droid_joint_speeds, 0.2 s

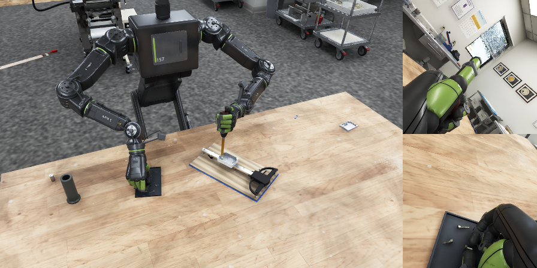R joints 65 49 -88 94 34 -59 94, 568 -251 -2, 10 19 -98, 89 -45 0, 1, tips 18 35 105, 18 58 107, 6 43 74, -10 40 66, -22 39 60. L joints 53 39 -69 94 49 14 100, 551 3 245, -1 -99 13, -99 -1 -16, 0, tips 68 -94 80, 22 -37 72, 5 -31 65, -11 -29 64, -29 -43 74. Torso joints 363. Base. Camera 1404 -378 907, -73 30 -62, 37 93 1

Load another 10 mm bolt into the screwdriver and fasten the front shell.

[0.00, 0.01, 0.00, 0.01, 0.00, 0.00, 0.00, 1.00, 0.000, 0.018, -0.011, 0.001, -0.018, -0.008, 0.000, -0.001, -0.017, 0.000, 0.000, -0.016, 0.004, 0.000, -0.012, 0.00, 0.00, 0.00, 0.00, 0.00, 0.00, 0.00, 1.00, 0.000, 0.000, 0.000, 0.000, 0.000, 0.000, 0.000, 0.000, 0.000, 0.000, 0.000, 0.000, 0.000, 0.000, 0.000, 0.000, 0.000, 0.000, 0.00]
